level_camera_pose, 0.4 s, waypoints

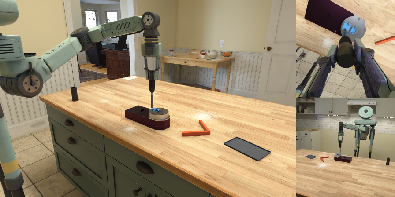R 16 203 945, 1 100 1, 96 -1 -28, 29. Base. Camera 1222, 0 32 95, 100 1 0
R504551486501600501596499472029 B500500500

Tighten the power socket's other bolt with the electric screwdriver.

R504551487501600501596499472000
